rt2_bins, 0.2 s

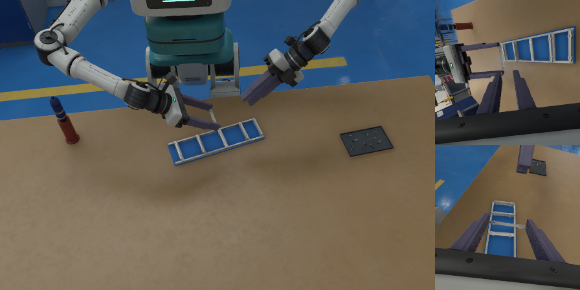R 428 89 897, -21 77 -61, 96 27 0, 77. L 414 204 956, 20 -74 -64, -17 62 -77, 24. Base. Camera 1350 150 1920, -62 -3 -78, 1 100 -5

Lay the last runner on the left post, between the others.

0 124 138 103 86 116 133 109 128 136 130 128 128 128 207 128 128 128
